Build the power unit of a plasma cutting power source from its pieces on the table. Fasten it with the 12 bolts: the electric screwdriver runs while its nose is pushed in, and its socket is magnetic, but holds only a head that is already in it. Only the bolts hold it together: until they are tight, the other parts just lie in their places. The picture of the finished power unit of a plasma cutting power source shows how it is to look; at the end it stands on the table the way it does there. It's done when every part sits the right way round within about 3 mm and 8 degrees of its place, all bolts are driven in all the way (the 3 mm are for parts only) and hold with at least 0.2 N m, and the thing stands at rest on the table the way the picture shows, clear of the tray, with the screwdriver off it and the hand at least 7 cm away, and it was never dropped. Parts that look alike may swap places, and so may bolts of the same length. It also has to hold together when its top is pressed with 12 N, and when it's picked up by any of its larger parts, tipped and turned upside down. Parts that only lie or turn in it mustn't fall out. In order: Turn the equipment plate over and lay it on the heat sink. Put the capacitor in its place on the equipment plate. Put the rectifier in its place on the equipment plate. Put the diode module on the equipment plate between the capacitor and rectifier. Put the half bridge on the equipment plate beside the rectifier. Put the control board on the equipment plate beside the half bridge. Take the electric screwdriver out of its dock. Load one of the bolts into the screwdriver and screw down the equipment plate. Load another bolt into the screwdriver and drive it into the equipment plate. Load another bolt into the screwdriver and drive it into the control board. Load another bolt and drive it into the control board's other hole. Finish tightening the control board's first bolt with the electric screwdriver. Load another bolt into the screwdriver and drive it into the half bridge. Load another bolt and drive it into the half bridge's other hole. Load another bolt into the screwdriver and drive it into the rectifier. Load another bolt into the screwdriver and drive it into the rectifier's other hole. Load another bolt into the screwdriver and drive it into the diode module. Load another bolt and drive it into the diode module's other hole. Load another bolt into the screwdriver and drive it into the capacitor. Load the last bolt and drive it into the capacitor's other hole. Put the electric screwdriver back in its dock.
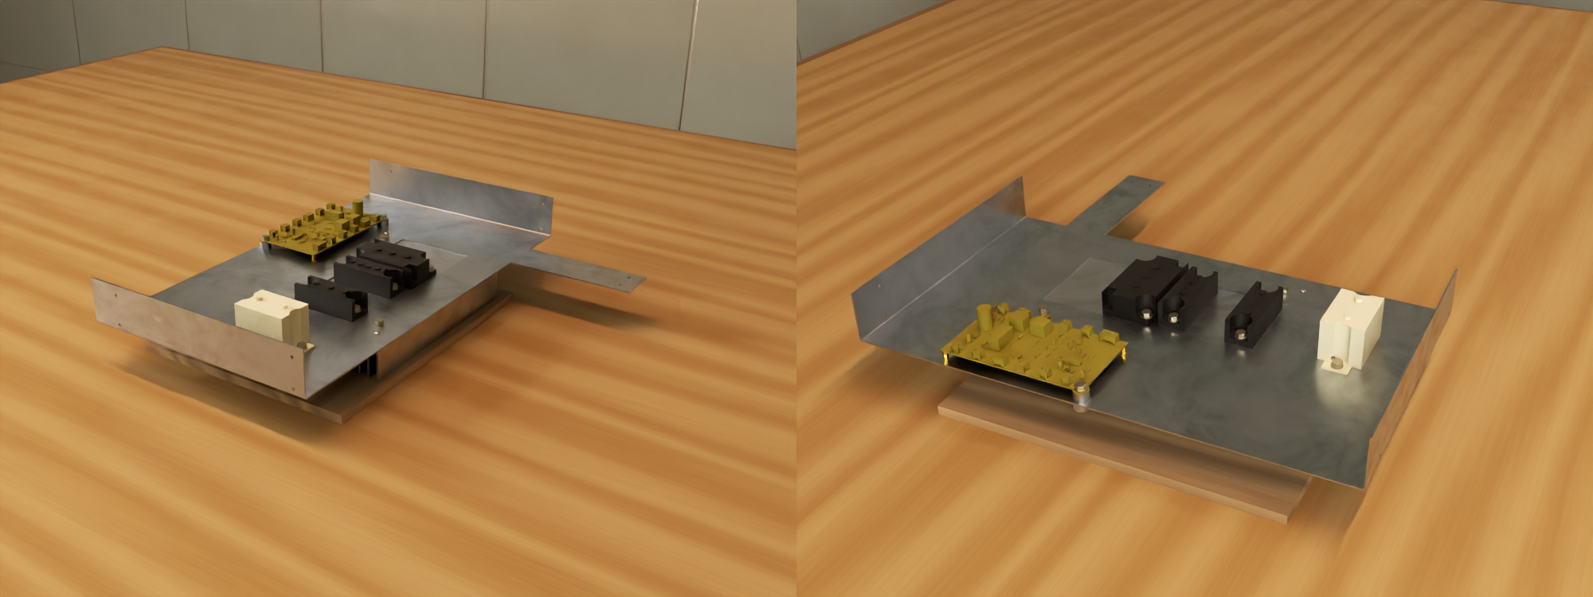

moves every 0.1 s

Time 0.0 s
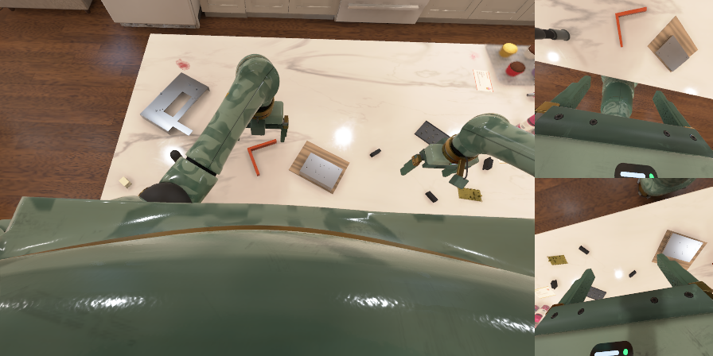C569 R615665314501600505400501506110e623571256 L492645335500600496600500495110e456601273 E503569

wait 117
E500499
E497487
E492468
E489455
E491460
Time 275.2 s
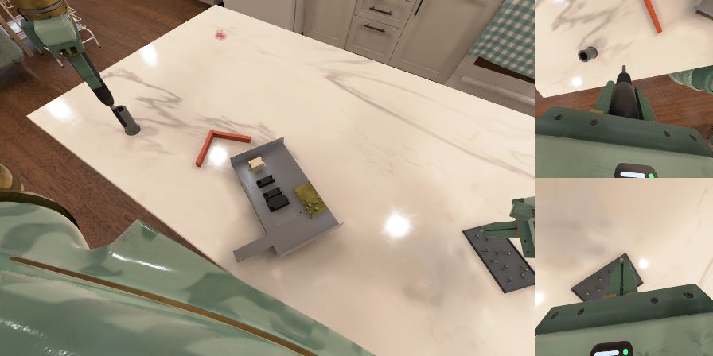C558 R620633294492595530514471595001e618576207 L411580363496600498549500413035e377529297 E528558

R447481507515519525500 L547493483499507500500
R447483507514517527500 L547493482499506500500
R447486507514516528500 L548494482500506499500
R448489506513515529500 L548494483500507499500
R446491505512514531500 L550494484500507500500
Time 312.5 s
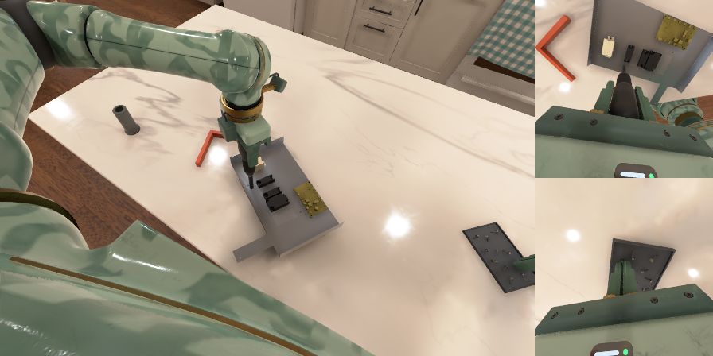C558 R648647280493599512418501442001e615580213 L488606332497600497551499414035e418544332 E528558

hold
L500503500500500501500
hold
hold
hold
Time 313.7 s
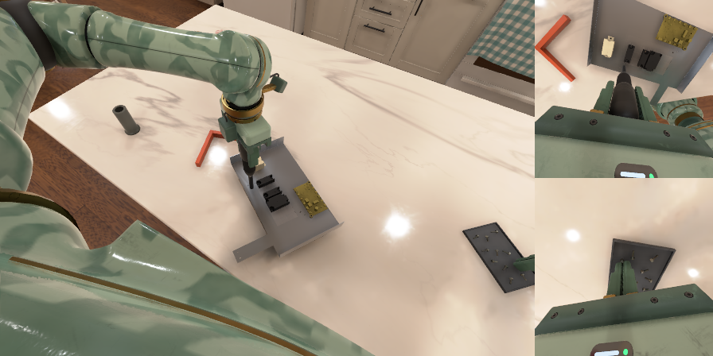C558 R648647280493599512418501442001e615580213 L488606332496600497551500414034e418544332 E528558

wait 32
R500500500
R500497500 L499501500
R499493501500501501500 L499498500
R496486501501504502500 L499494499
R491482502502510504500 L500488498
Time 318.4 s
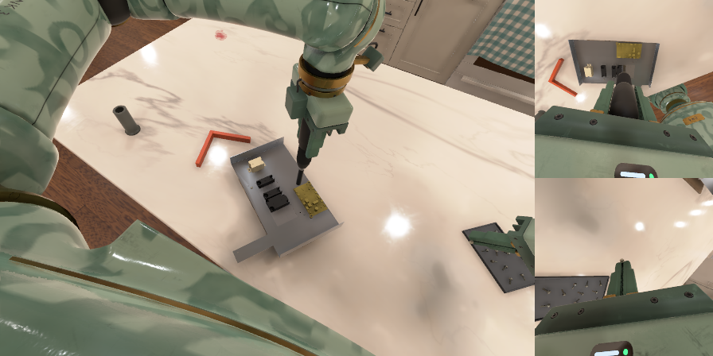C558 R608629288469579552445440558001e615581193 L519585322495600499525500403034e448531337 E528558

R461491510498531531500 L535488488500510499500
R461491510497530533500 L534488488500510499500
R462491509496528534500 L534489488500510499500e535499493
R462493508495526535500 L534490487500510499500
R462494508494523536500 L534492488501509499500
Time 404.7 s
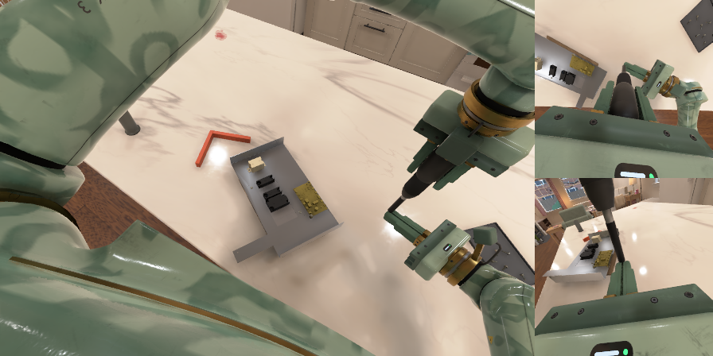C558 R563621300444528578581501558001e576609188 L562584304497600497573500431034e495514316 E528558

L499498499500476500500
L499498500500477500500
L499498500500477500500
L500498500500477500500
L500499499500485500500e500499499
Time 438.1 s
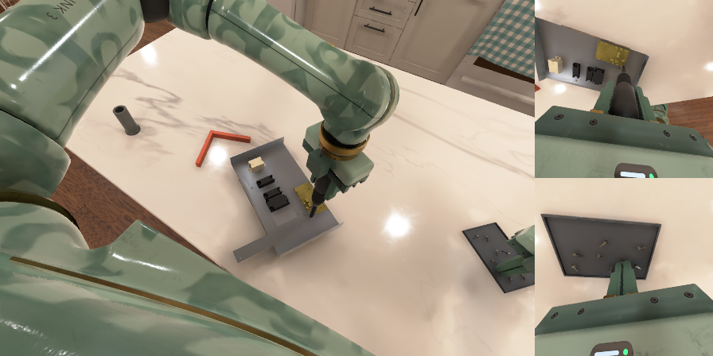C558 R635648279488599494550501413001e607589214 L525604311496600498551500414034e464528335 E528558

hold
hold
hold
hold
hold
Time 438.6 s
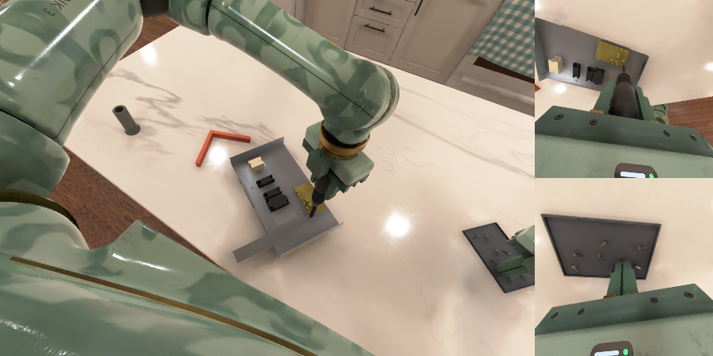C558 R635648279488599494550501413001e607589214 L525603311496600498551500414034e464527335 E528558

hold
hold
hold
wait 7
L500501500
L500502500
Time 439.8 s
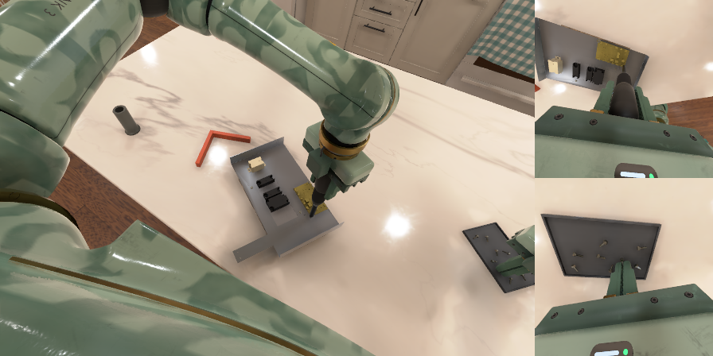C558 R635648279488599494550501413001e607589214 L525604311496600498551500414034e464527335 E528558

L499504500
hold
L500502500
hold
L500502500
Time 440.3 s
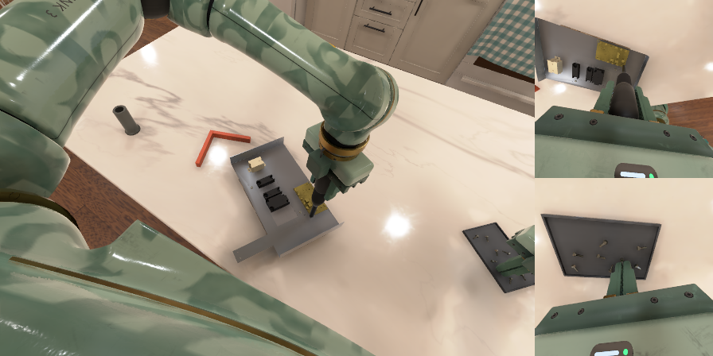C558 R635648279488599494550501413001e607589214 L525604311496600498551500414034e464528335 E528558

hold
L499502500
L499503500
hold
hold
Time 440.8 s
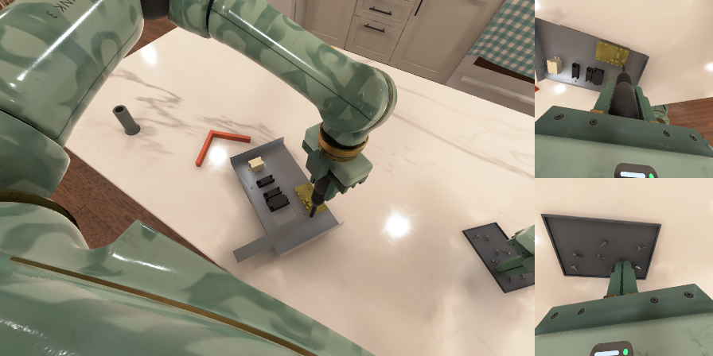C558 R635648279488599494550501413001e607589214 L525605311496600498551500414034e464528335 E528558

hold
hold
L500503500
hold
hold
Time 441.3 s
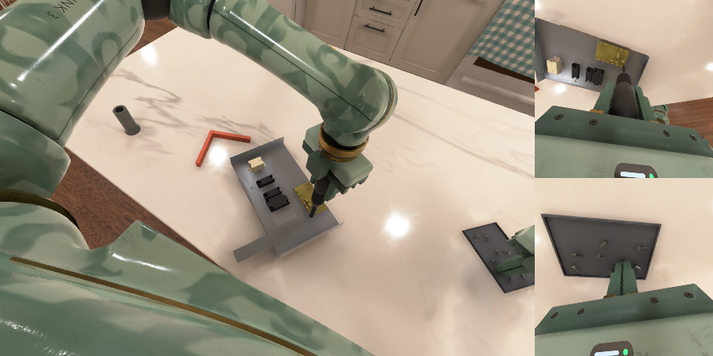C558 R635648279488599494550501413001e607589214 L525605311496600498551500414034e464528335 E528558

hold
hold
hold
L499503500
hold
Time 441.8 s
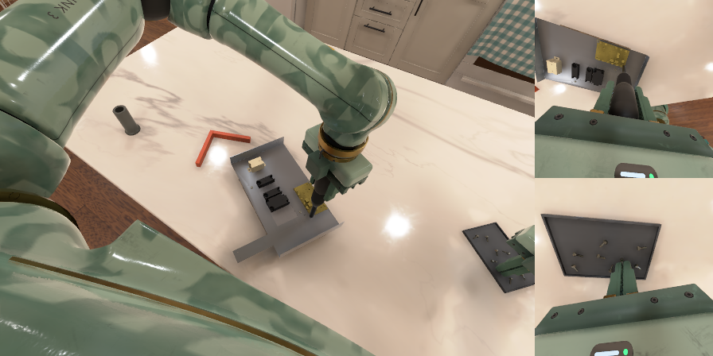C558 R635648279488599494550501413001e607589214 L525605311496600498551500414034e464528335 E528558

hold
hold
hold
L500503500
hold
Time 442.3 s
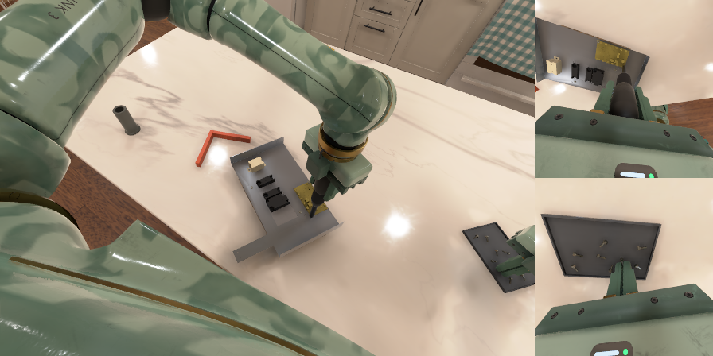C558 R635648279488599494550501413001e607589214 L525605311496600498551500414034e464529335 E528558

hold
hold
hold
hold
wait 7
Le507483496
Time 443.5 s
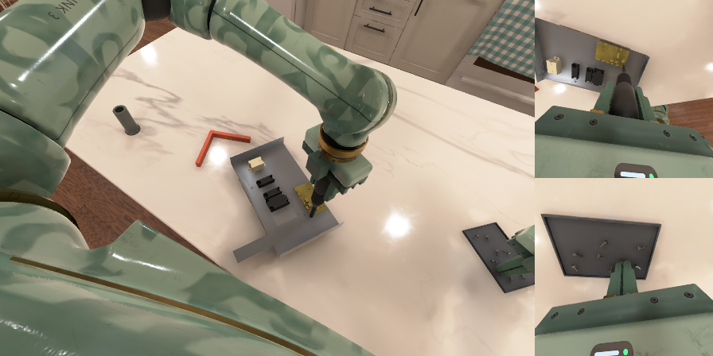C558 R635648279488599494550501413001e607589214 L525605311496600498551500414034e464529335 E528558

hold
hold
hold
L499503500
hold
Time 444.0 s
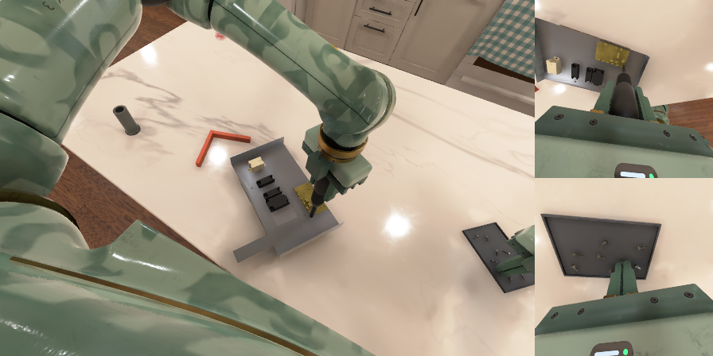C558 R635648279488599494550501413001e607589214 L525605311496600498551500414034e465524334 E528558

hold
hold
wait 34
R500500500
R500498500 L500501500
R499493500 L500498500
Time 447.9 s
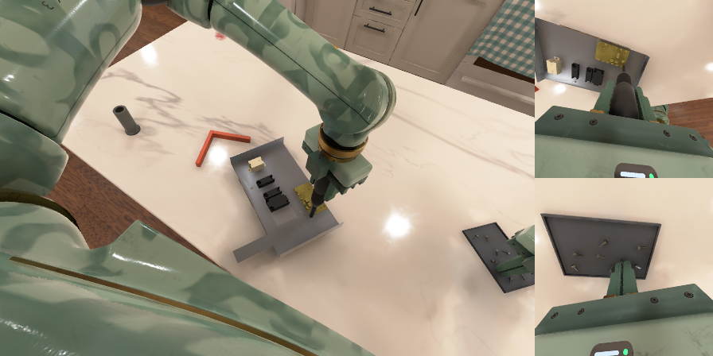C558 R634647279487599494550501413001e607589214 L525605311496600498551500414034e465524334 E528558

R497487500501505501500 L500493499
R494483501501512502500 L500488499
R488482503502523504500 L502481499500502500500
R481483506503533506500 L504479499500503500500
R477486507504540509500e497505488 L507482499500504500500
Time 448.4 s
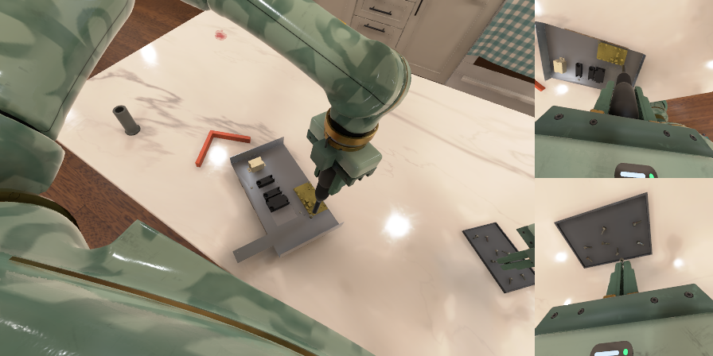C558 R629638281481598505511507401002e609588210 L527597311496600498548500412034e465519333 E528558

R476488508503544511500 L510485498500506500500
R475489509502545513500 L512487498500507500500
R475489509501546515500 L513488499500507500500
R474490509500544517500 L514489499500507499500
R474491509498543519500e493508489 L514490498501507499500
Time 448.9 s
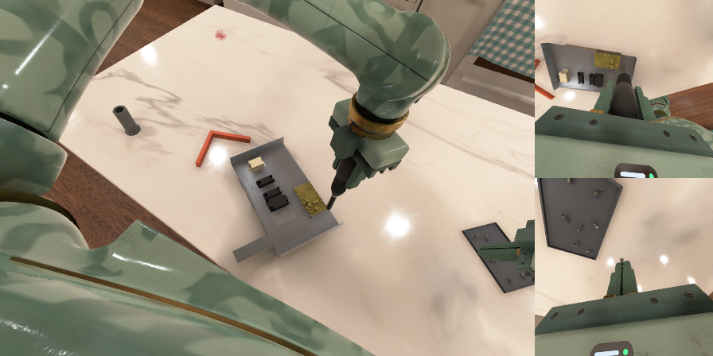C558 R616633284470591529431500428001e607590203 L534591310496600498536500407034e469517331 E528558

R475491509497543521500 L513490498501507500500
R476491509496541522500 L513490498500507500500
R476491509495541524500 L513490498500508500500
R475492508494540525500e488510489 L513490498500508500500
R475492508494538527500 L513491498500507499500
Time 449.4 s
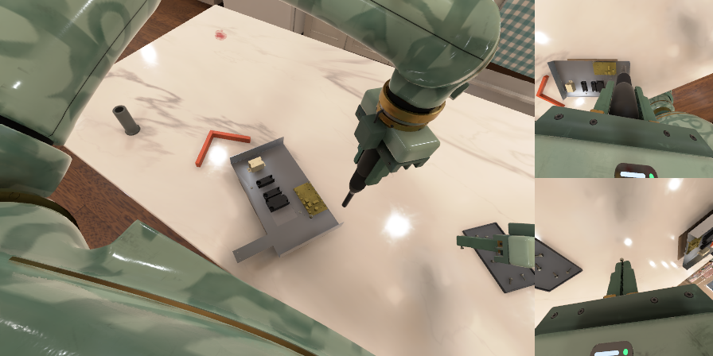C558 R602630287463579549409459497001e603595197 L542586309495600499522500403034e475516329 E528558

R475493509493537529500 L513492498500507499500
R474493509491535530500 L514492498500507500500
R475494508490533531500e484511493 L514492498500507500500
R475494508490532533500 L514492498500508500500
R475494507489531535500 L513492498500508500500
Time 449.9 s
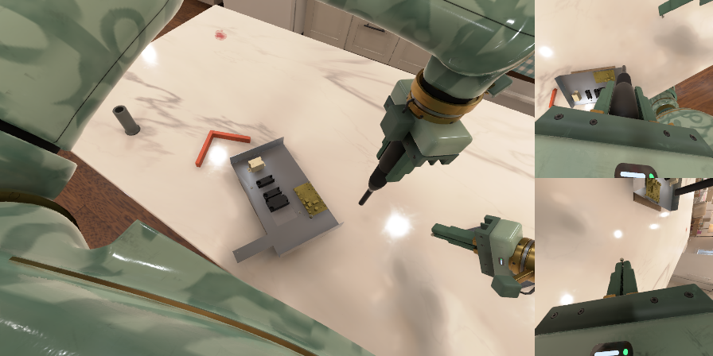C558 R587627292456565563463424553001e595600193 L550582308495600500508500400034e481516326 E528558

R475495507488529535500 L513492497500507499500
R475495507488527537500e478512494 L514493498501507499500
R476495507488525538500 L514494498501507500500
R476496507487523539500 L513494499500507500500
R475497507486521540500 L513494498500508500500
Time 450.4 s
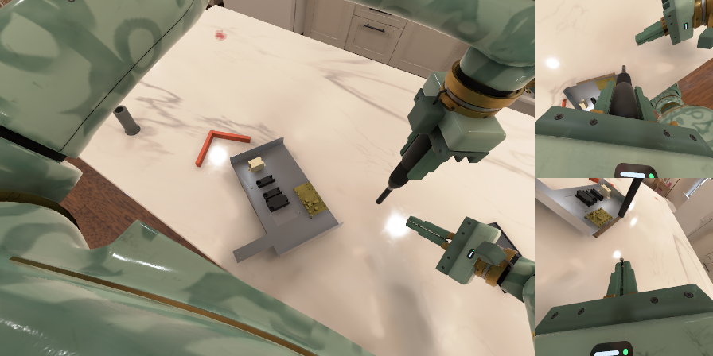C558 R573623296449546572546444568001e584606190 L558579307496600500494500400034e487517323 E528558

R476497506486518539500e477509497 L513494498500508500500
R478497506486516538500 L513494498500507499500
R481498505488513534500 L512496497500507499500
R486499504492509524500 L510500498500506500500
R491500502495505515500 L509503498500504500500
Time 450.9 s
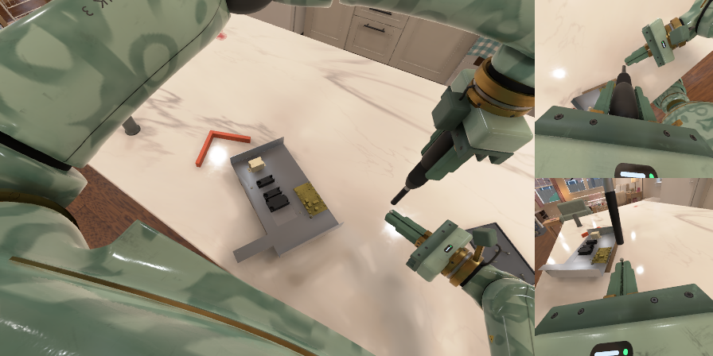C558 R563622300444529578581497559001e574609189 L565579306496600501482500402034e493519319 E528558

R496500501498502507500 L505506499501502500500
L502507499
L500506499500501500500
L500504499
L500501500
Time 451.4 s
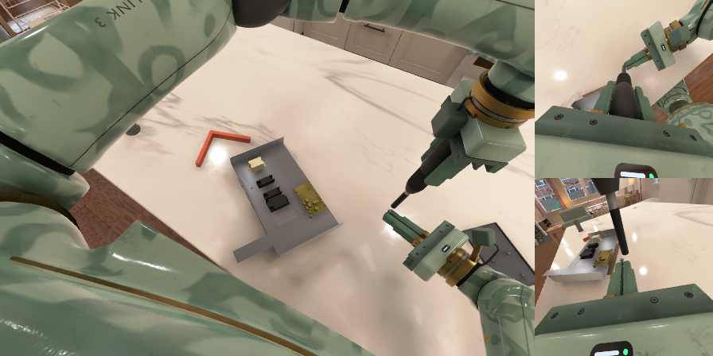C558 R563622300444528578581501558001e573610189 L566582306496600501480500402034e495522318 E528558

R500499499
L499499500
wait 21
L499498499
L499499498
L498499497
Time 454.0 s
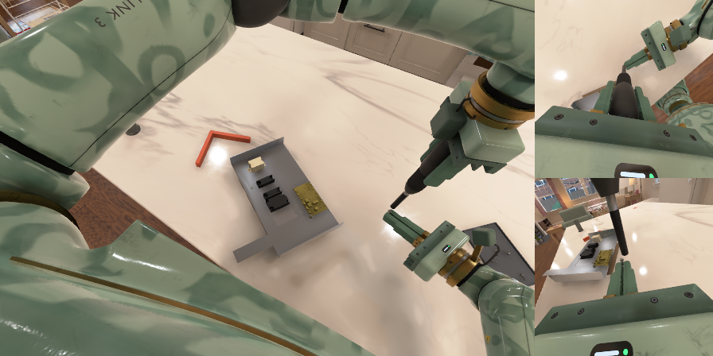C558 R563622300444528578581501558001e573610188 L566582305496600501480500402034e495522318 E528558

L497500496
L496500496
L497500496
L499500498
L500501499
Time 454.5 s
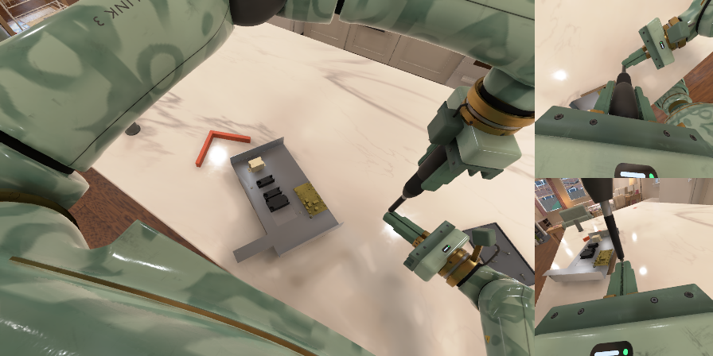C558 R563622300444528578581501558001e573610188 L565583304496600501480500402034e494522319 E528558

hold
L499501499
hold
L499500500
hold
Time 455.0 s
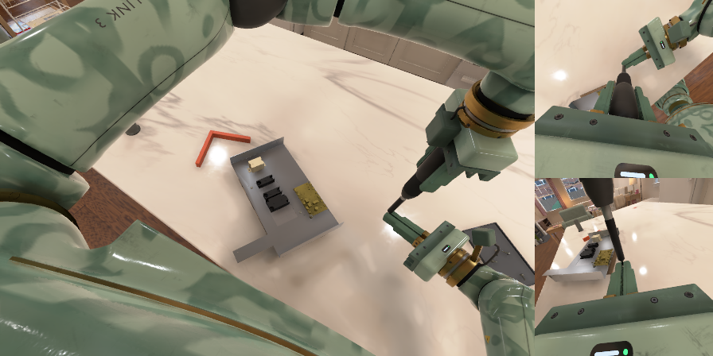C558 R563622300444528578581501558001e573610188 L565584304496600501480500402034e494523319 E528558

hold
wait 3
Le500504501
hold
hold
R500498500
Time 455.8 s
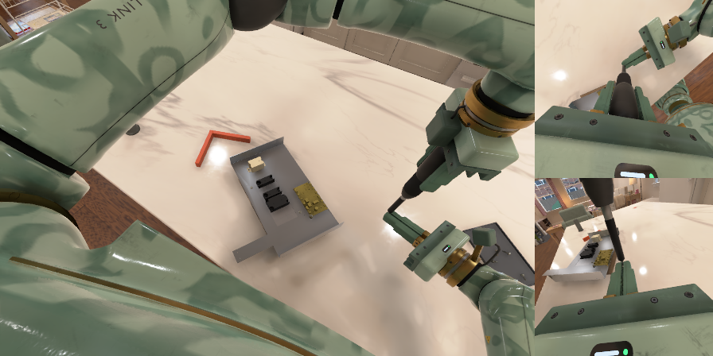C558 R563621300444528578581501558001e573610188 L565584304496600501480500402034e494523319 E528558

hold
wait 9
L500500499500499500500
L500500499500491500500
L500500499500481500500
L500499500500476500500
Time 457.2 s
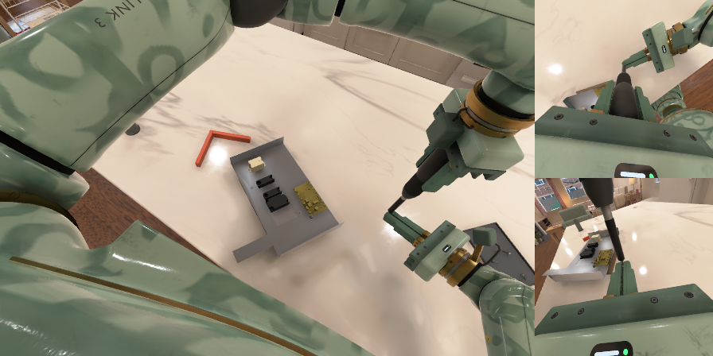C558 R563621300444528578581501558001e573610188 L565584304496600501494501400034e495522318 E528558

L499499500500476500500
L499500500500477500500
L500500500500476500500
L500499499500476500500
L499499499500476500500
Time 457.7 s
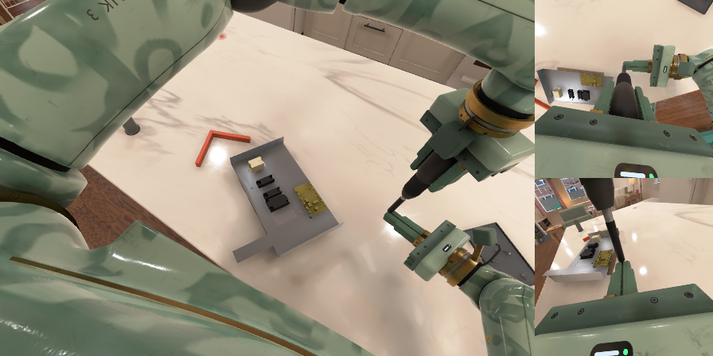C558 R563621300444528578581501558001e573610188 L563584304496600499539501408034e495518317 E528558

L499499499499476499500
L499498500499477500500
L500498500500477500500
L500499499500476500500
L499498499500476500500
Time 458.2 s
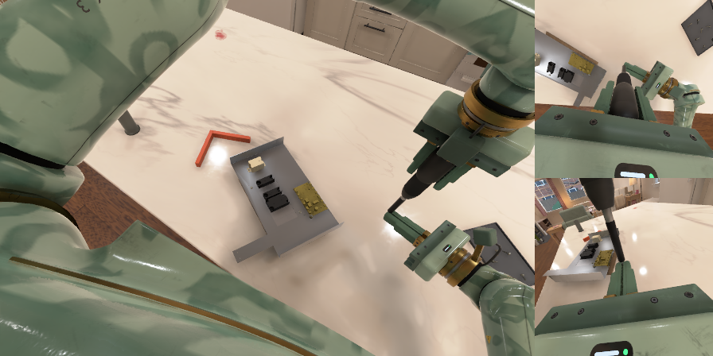C558 R563621300444528578581501558001e573610188 L562584304497600497576500435034e495514315 E528558

L499498500500477500500
L499498500500477500500
L499499499500477500500
L499499499500485500500e500500500
Re496500500 L499499499
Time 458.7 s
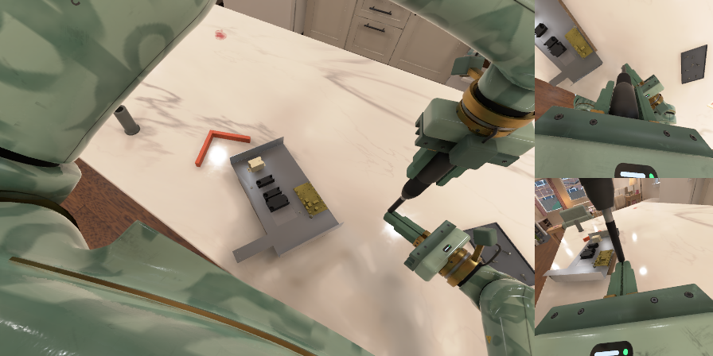C558 R563620300444528578581501558001e573610188 L561583303499600496595500469034e495510314 E528558

L499500500e499504503
hold
hold
hold
hold
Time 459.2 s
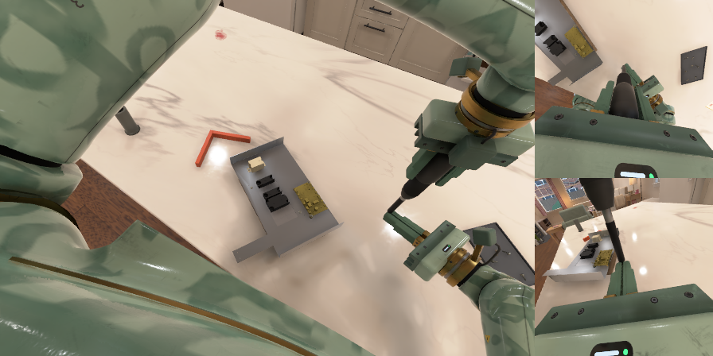C558 R563621300444528578581501558001e573610189 L561584303499600496595500469034e495512315 E528558

hold
hold
hold
hold
hold
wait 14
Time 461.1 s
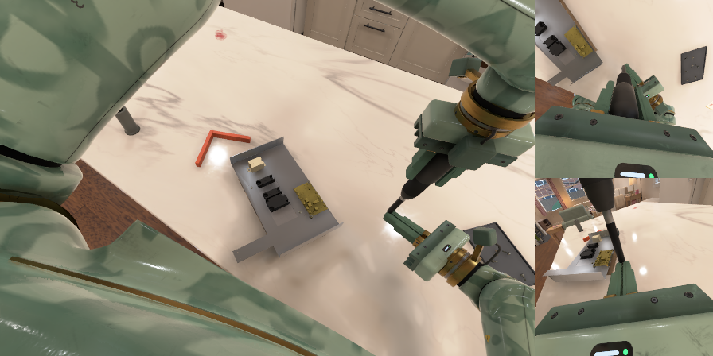C558 R563621300444528578581501558001e573610189 L561584303499600496595500469034e495512315 E528558

hold
hold
hold
hold
hold
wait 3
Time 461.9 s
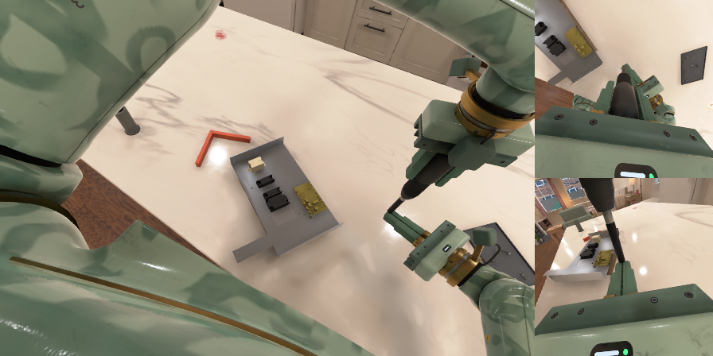C558 R563621300444528578581501558001e572610189 L561584303499600496595500469034e495512315 E528558

hold
hold
hold
hold
hold
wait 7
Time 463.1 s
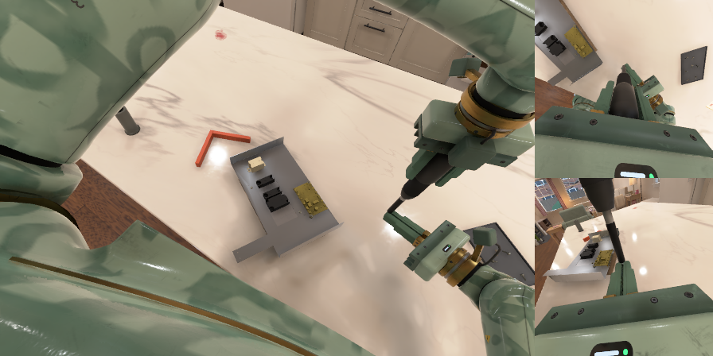C558 R563621300444528578581501558001e572610189 L561584303499600496595500469034e495512315 E528558

R499500499500500500514
R499500499500500500508
R500500500
L500497500
L500494500
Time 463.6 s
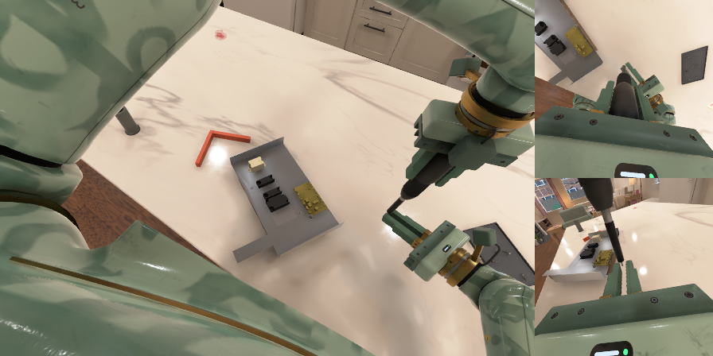C558 R563621300444528578581501558009e572610189 L561584303499600496595500469034e495512315 E528558

R500499499 L496490501500501500500
R501498497 L491487503500502500500
R504498494499500498500 L482487506500507500500
R509498492498500497500 L472490510500512500500
R518498490496499491500 L462496514500515500500
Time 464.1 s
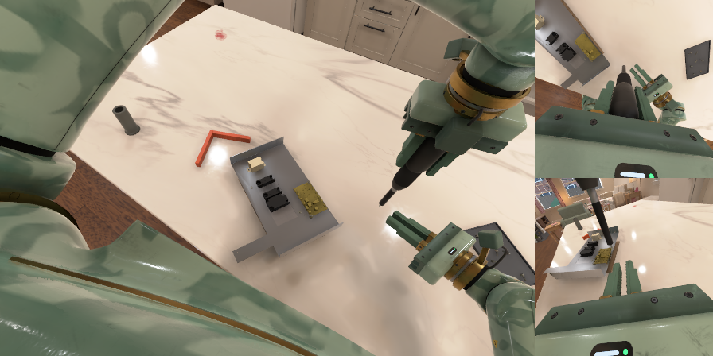C558 R565621298445531578581500558009e575609187 L554579306499600496591500460034e487508319 E528558

R527500489494498484500 L455501517500517501500
R536503489491496478500e536483499 L452505518500518501500
R542505489488494474500 L452508518500518501500
R544507490487492472500 L452511517499518501500
R546509490486490472500e539476513 L452514517499519501500
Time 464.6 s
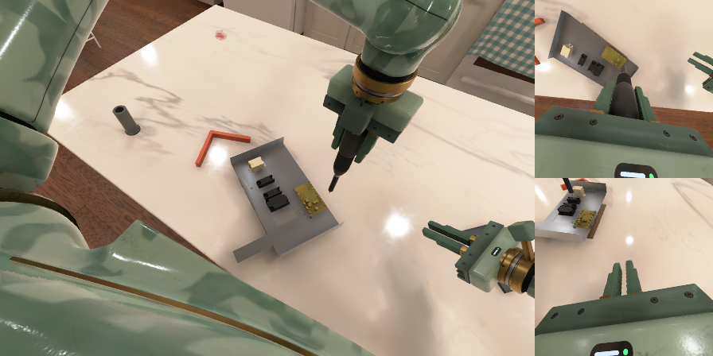C558 R584623292458565564571479567009e595599186 L529583317497600497573500432034e463511332 E528558

R546511490485489473500 L454517517500518501500
R547512489484489474500 L456520517500517501500
R548514488483488475500 L465522513500513501500
R548515488482486476500e518484525 L476523509500509501500
R546516488481485478500 L487521504500505500500
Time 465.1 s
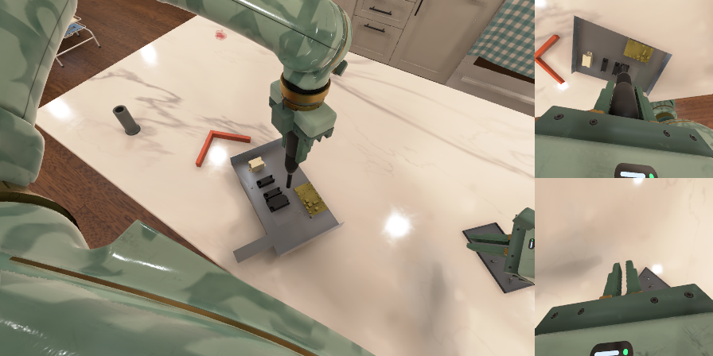C558 R610631286486593533541476588009e610588197 L510594325496600498552500415034e444522336 E528558

R546518487480485479500 L495518500
R543518488481486481500 L499512499
R537519490483487485500 L500506499
R526518493487490489500 L499502499
R514517496492494494500
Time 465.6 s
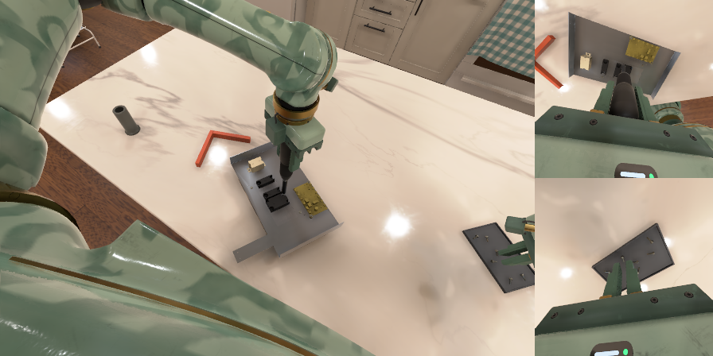C558 R631641280511599500513498599009e612584210 L509601325496600498551500414034e443526337 E528558

R506513498497498497500
R501508499 L500498500
R499504499
hold
hold
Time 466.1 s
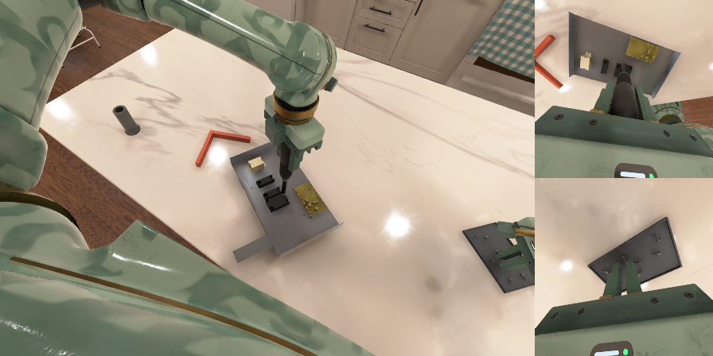C558 R633645280514599498512501599009e611585212 L509601325496600498551500414034e443526337 E528558

hold
hold
hold
hold
hold
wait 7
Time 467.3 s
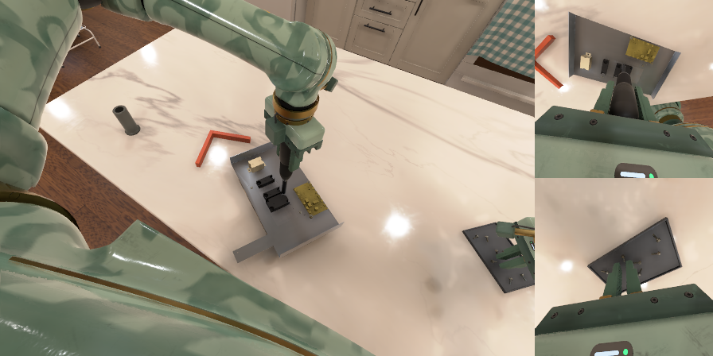C558 R633645280514599498512501599009e611585212 L509601325496600498551500414034e443526337 E528558

hold
hold
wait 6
L500499499
L500500499
L500502499
